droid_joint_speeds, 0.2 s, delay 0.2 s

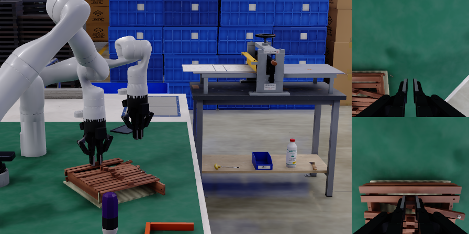R joints 31 44 -35 99 32 48 44, 343 47 76, 0 0 -100, 82 57 0, 17. L joints -24 76 -99 101 -106 -96 -24, 482 198 125, 0 0 -100, 82 57 0, 11. Camera 585 -1731 669, 2 97 -24, 100 -2 0

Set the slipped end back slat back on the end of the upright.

[0.00, 0.00, 0.00, 0.00, 0.00, -0.01, -0.01, 0.67, 0.00, 0.00, 0.00, 0.00, 0.00, 0.00, 0.00, 0.87]
